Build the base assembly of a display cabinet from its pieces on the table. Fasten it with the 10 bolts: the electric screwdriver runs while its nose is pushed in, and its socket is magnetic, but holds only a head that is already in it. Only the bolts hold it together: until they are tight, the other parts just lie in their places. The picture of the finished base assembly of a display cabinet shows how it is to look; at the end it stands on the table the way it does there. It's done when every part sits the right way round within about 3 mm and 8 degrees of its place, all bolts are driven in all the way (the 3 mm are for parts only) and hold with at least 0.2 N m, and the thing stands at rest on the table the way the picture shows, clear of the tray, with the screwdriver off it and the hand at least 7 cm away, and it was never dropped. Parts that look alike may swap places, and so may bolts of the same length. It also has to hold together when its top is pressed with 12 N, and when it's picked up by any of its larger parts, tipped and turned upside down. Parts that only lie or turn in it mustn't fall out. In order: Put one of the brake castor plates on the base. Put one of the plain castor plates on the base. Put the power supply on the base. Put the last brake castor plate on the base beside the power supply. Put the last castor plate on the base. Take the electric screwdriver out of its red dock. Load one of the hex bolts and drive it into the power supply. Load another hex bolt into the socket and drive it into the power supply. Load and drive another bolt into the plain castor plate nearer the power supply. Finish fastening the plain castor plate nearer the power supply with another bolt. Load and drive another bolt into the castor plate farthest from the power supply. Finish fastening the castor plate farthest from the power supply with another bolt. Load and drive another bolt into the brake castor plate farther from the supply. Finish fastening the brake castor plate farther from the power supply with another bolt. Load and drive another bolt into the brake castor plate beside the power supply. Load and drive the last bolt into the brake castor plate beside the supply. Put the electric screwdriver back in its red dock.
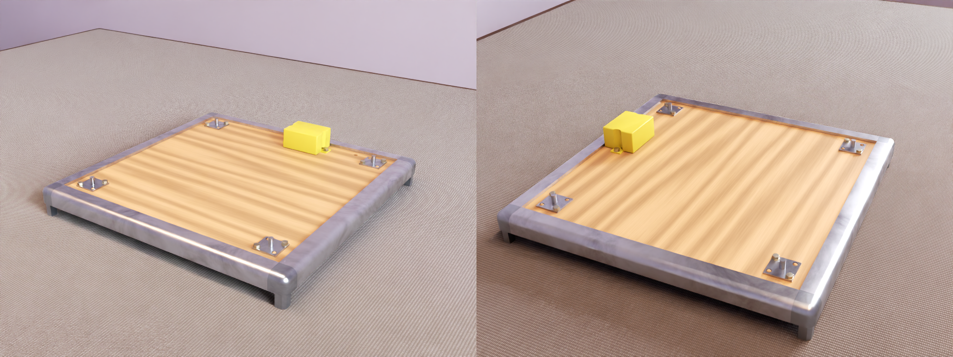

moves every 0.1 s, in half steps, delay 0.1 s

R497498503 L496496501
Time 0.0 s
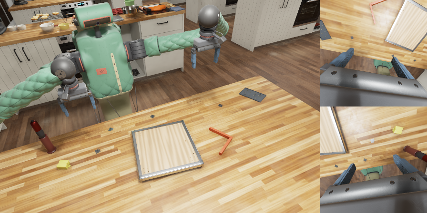C539 R401645417499600500407499463110e288644412 L547619463500600501407501462110e582618571

hold
hold
R497498500
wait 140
L499498501
hold
hold
hold
Re500498500 Le500492494
hold
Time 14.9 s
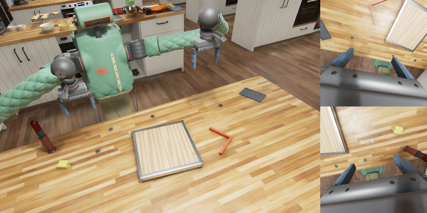C539 R401645417499600500407499463110e288643412 L547619463500600501407501462110e582618572

R497498503e499494501 Le502488496
hold
Re499492501 Le502484496
R497500500
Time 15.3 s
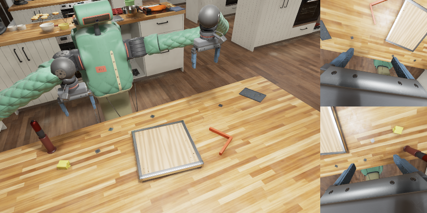C539 R401646417499600500407499463110e287641412 L547619463500600502407501462110e583615573

Re497490503 L496496501e501480499
Re497490503 Le503482500
Re497484503 Le503476500
Re497488503 Le501480499
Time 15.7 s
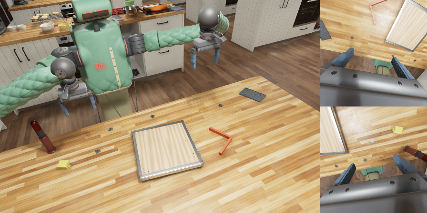C539 R401645417499600500407499463110e285638413 L547619463500600502407501462110e583611575

R499500501e497488503 Le503480497
Re497486503 Le503478497
Re496484504 Le501474499
Re496484504 Le503474500
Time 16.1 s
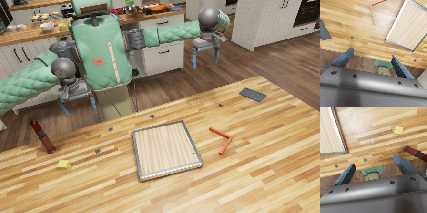C539 R401646417499600500407499463110e283634414 L547619463500600501407501462110e584606577

Re496484504 Le501474499
Re496482504 Le501472499
Re497482506 Le501470499
Re497480506 Le501468499
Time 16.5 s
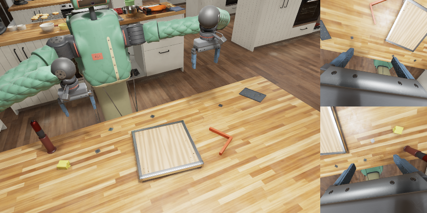C539 R401646417499600500407499463110e282629415 L547619463500600501407501462110e584599579

Re496478507 Le503468497
Re496478507 Le503470497
Re497478506 Le503468497
Re498478507 Le502466496
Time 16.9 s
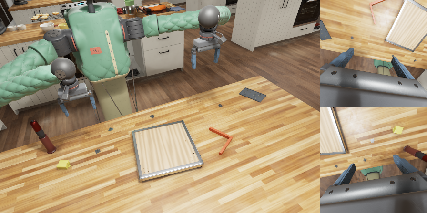C539 R401645417499600500407499463110e280623417 L547619463500600501407501462110e584592581

Re498478507 Le502466496
Re498476507 Le502468496
Re498476507 Le502466493
Re498476507 Le502466493
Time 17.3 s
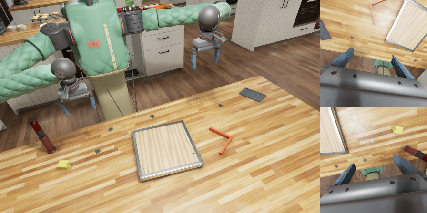C539 R401646417499600500407499463110e278618418 L547619463500600501407501462110e585585582

Re498478507 Le502468493
Re500478508 Le502468493
Re501476507 Le500468492
Re501478507 Le500468492
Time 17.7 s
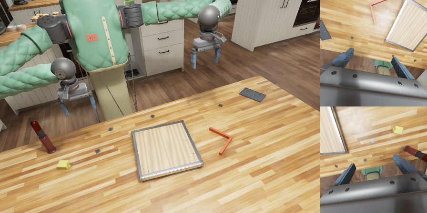C539 R401646417499600500407499463110e277612420 L547619463500600502407501462110e585578583

Re501478507 Le502470490
Re501478507 Le500470489
Re503480506 Le500472489
Re504480504 Le500474489
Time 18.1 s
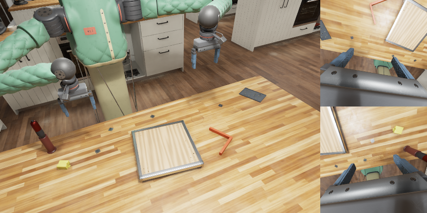C539 R401645417499600500407499463110e276607421 L547619463500600502407501462110e585571584

Re503482503 Le500476489
R496496501 Le500476489
Re504484502 Le499478487
Le500480486
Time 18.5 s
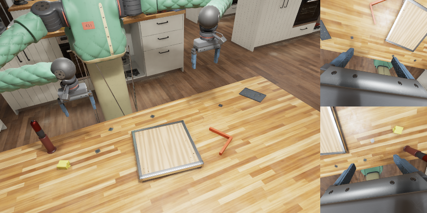C539 R401645417499600500407499463110e276603422 L547619463500600501407501462110e585566584

L497494503
Re506488503 Le500482486
hold
Re507486502 Le499482484
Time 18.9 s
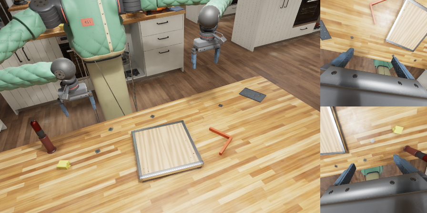C539 R401645417499600500407499463110e275599423 L547619463500600501407501462110e585562584

L496498501
Le500488486
R497498503
hold
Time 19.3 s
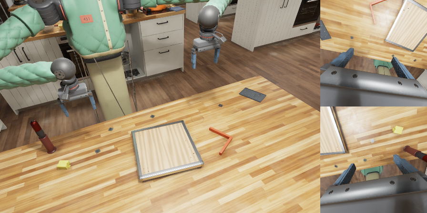C539 R401645417499600500407499463110e275598424 L547619463500600501407501462110e585560584

hold
hold
hold
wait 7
B500501500
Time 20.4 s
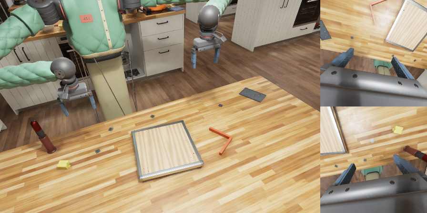C539 R401645417499600500407499463110e275598424 L547619463500600501407501462110e585560584

B500506500
R499498501 B500514500
B500523500
B500531500
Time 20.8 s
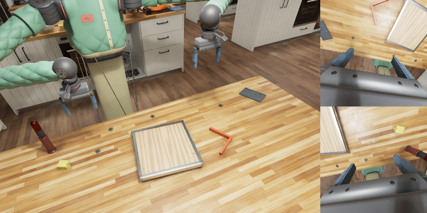C539 R404645418500600500407500463110e278598425 L549618464501600502407501462110e587560586

B500538500
B500544500
B500550500
B500553499
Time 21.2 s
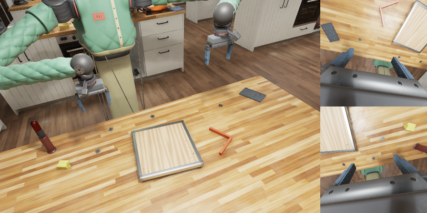C539 R423645426499600500407499463110e297598432 L568619472500600501407501462110e606560593

B500556500
B500556500
B500556500
B500554500
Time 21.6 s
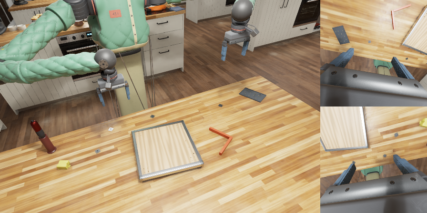C539 R444645435499600500407499463110e319598441 L590619481500600501407501463110e628560602

B500550500
B500546500
B500540500
B500534500
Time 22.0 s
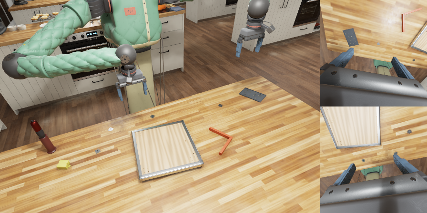C539 R462645442499600500407499463110e336598449 L608619488500600501407500463110e646560609

B500526500
B500518500
B500509500
hold
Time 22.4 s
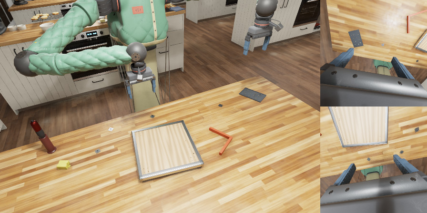C539 R470645445499600500407499463110e343598452 L616619491500600501407500463110e654560611

hold
hold
hold
hold
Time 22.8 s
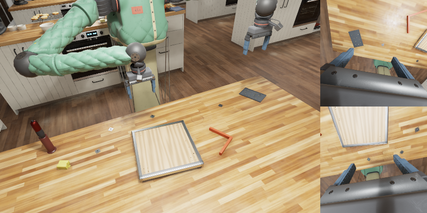C539 R469645445499600500407499463110e344598452 L615619491500600501407501463110e654560612

hold
hold
hold
hold
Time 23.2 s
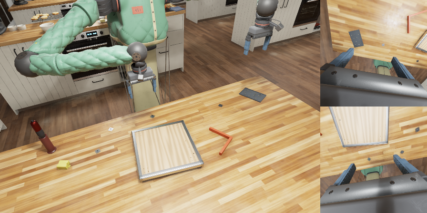C539 R470645445499600500407499463110e344598452 L616619491500600501407501463110e654560612

hold
hold
hold
hold
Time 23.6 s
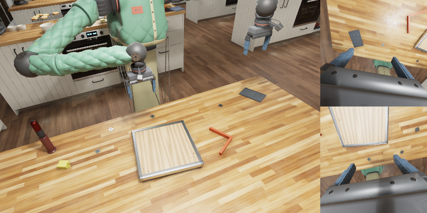C539 R470645445499600500407499463110e344598452 L615619491500600501407501463110e654560612

hold
hold
hold
hold
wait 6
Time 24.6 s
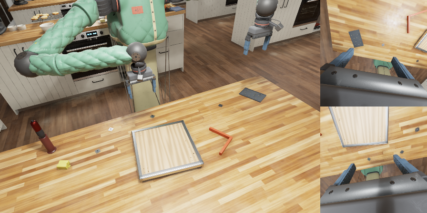C539 R470645445499600500407499463110e344598452 L615619491500600501407501463110e654560612

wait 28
R493502498500502500460 L494504503500500500460
R475512491500506500460 L486524503500496500460
R454526481500514500460 L476546504500492500460
R433538470500526500460 L463570505500488500460
R420544463499538499468 L457586508500484500472
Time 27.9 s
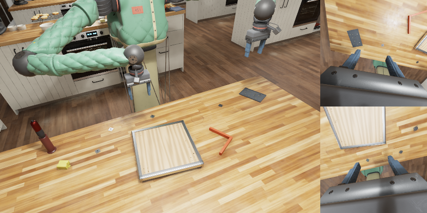C539 R463649442499600500405499470060e336598456 L612626491500600502409500459056e654563610

R415548460499546499500 L456594509500482500500e498528469
R415552460500550500500 L456596509499480499500
R420550463500548500500 L456590506499480499500
R420550463500550500500 L456590506500480500500
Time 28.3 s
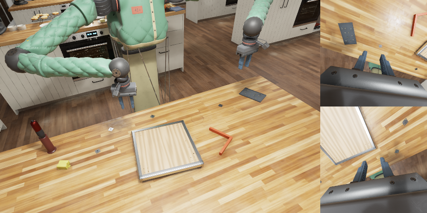C539 R446660434499600501400499503038e323597466 L603646493500600501415501447038e653569606

R420548460500550500500 L459590506500480500500e495534460
R422546461499550499500 L460590508500480500500
R419548461497550500500 L457592508499480501500
R419548461499548501500 L457590510499480501500
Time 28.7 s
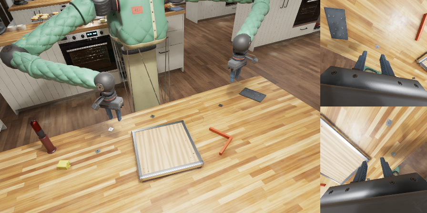C539 R430671425500600501408500539038e313595474 L595666494500600502424501435038e652576600

R417550463500548500500 L460590510499482499500e488542459
R417550463500548500500 L462584509499484499500
R420546460497544500500 L469566505500488500500
R423544460497540500500 L479548504500492500500
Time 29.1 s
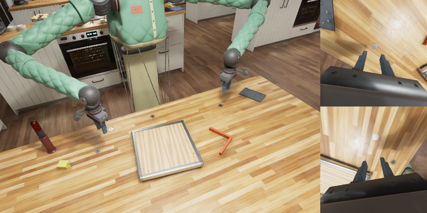C539 R412682417500600501427499568038e307593480 L586685495500600501433501426038e650585594

R438534470500528500500 L490520501
R458524482500516500500
R482510495
R496500501499502501500
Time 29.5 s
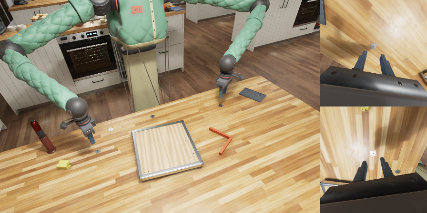C539 R401689411500600501440499580038e305593483 L584690495500600502435501424038e650586593

hold
hold
hold
hold
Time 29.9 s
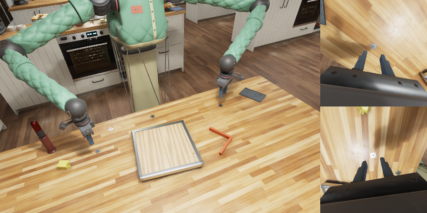C539 R400690411500600500441499581038e305593483 L584690495500600501435501424038e650586592

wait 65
R500496503500500500474
R503512503
R507536502
R510562502
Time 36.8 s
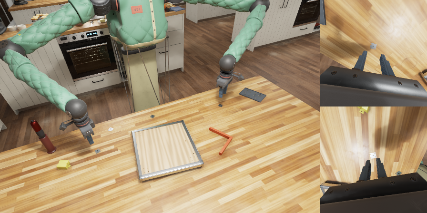C539 R401693411500600500441499580012e306595482 L584689495500600501435501424038e650586593

R511576500
R508570503
R504550502499500499500
R501524501
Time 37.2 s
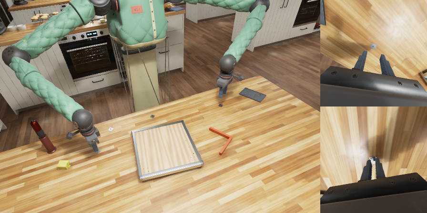C539 R403708410500600501441500581012e310602481 L584690495500600501435501424038e650586592

R501506504
R501498504
hold
hold
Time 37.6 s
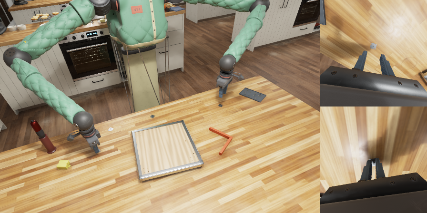C539 R403709411500600500441500581012e310603481 L584690495500600501435501424038e650586593

hold
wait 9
R499498501
R499502501
R497504503e509504489
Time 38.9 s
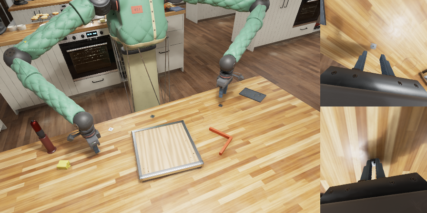C539 R403709411500600500441500581012e310603481 L584690495500600501435501424038e650586593

R498502504 Le500500489
R499500501
R500496503 L500498503
hold
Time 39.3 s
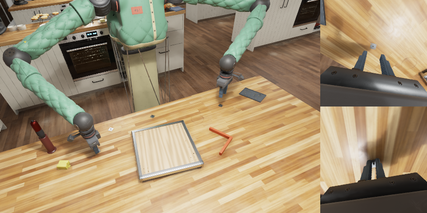C539 R402710411500600500441500581012e310602480 L584690495500600501435501424038e650586592

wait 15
R501498501500500500488
hold
hold
hold
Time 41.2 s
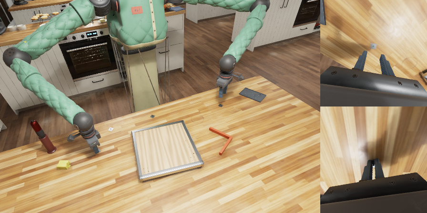C539 R402710411500600500441500581004e310602480 L584690495500600501435501424038e650586592

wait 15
R501488501
R500470503
R499454501
R499446501
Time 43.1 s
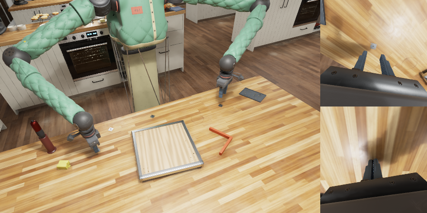C539 R403707411500600500441500581003e309600481 L584690495500600501435501424038e650586592

R507446499500504500500
R520450495500508500500
R529458489501516501500
R539464485500528500500
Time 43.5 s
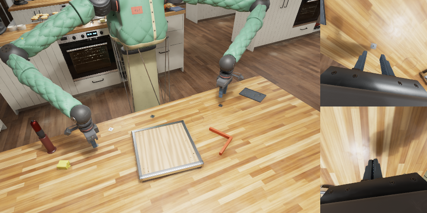C539 R405696410500600500444500583003e309598480 L584690495500600501435501424038e650586592

R546476484500542500500
R547482483500556500500
R547486480500566500500
R546490478499574501500
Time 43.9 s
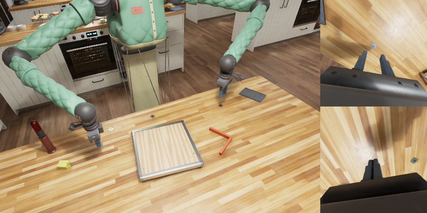C539 R414692406500600501475499597003e315602475 L584690495500600501435501424038e650586592

R549494478499578501500
R550496480499580501500
R549500481499580499500e552534473
R550500483499580499500
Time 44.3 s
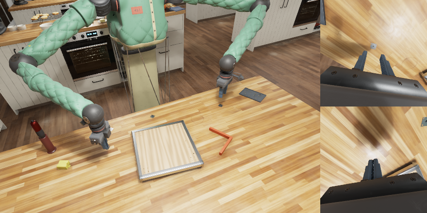C539 R424692401500600500532500595003e324609471 L584690495500600501435501424038e650586592

R547498480499578501500
R547498483499578501500
R549496481500580500500
R547498483500580500500
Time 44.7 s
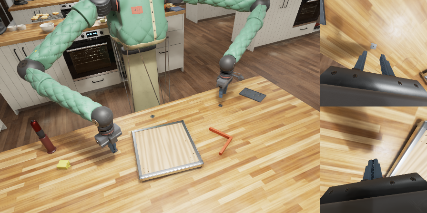C539 R435692396500600500578500562003e333616467 L584690495500600501435501424038e650586592

R549498481500582500500
R549498478499580501500
R549496478499578501500
R547496480500580500500
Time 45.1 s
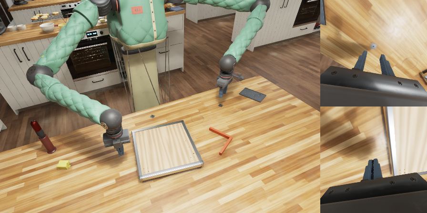C539 R445692392500600500600500508003e344623464 L585690495500600501435501424038e650586592

R546498481500582500500
R546500481499580501500
R549502481499580501500
R549500478499580499500
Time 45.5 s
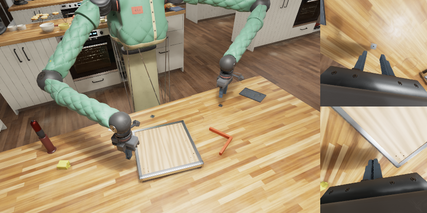C539 R455692387499600500587501451003e355629462 L585690495500600501435501424038e650586592

R546500478499578499500
R544498480500572500500
R544498480499562501500
R547498480499552501500
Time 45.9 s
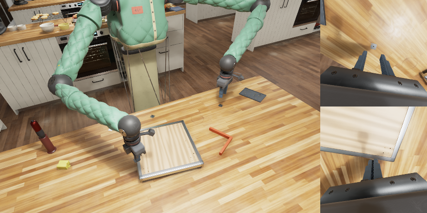C539 R465693383500600501549501413003e367635460 L585690495500600501435501424038e650586592

R546498481500538500500
R543498481499524499500
R531498487499514499500
R514498495
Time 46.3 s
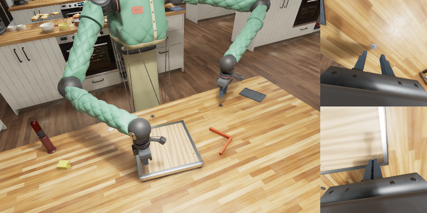C539 R474693379500600501527501404003e376636459 L585690495500600501435501424038e650586592

hold
hold
R499496501500500500500
hold
